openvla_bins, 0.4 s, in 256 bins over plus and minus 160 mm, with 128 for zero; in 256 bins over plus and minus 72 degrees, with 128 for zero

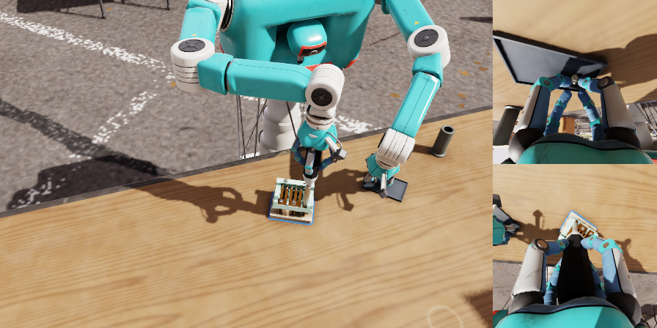R 152 -2 985, 0 70 72, -93 -26 25, 27, tips 0 -20 123, 21 0 123, 0 20 122, -19 0 123. L 371 31 1220, 7 34 94, -82 56 -14, 19, tips 0 16 123, 16 0 123, 0 -16 123, -16 0 123. Base. Camera 922, 1 -69 -72

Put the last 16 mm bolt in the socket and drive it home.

128 128 128 128 128 128 25 128 128 128 128 128 128 128 128 128 128 128 128 128 130 128 128 128 128 19 128 124 128 125 128 128 128 132 128 132 128 128 128 128 128
